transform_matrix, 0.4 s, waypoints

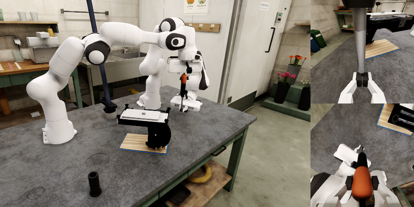R 442 278 347, 2 -1 -100, -56 -83 0, 34. L 436 290 130, 34 -91 -22, -94 -34 -1, 2. Camera 1133 -550 649, -69 60 -41, 65 76 2
right matrix: 0.826 -0.563 0.016 0.442 -0.563 -0.826 -0.006 0.278 0.016 -0.004 -1.000 0.347; gripper: 0.034
left matrix: 0.065 -0.939 0.338 0.436 -0.215 -0.344 -0.914 0.290 0.974 -0.014 -0.224 0.130; gripper: 0.002

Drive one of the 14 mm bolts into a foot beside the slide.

right matrix: 0.689 -0.725 0.015 0.441 -0.725 -0.689 -0.010 0.279 0.018 -0.004 -1.000 0.346; gripper: 0.000
left matrix: 0.063 -0.939 0.338 0.436 -0.216 -0.344 -0.914 0.291 0.974 -0.016 -0.224 0.130; gripper: 0.000
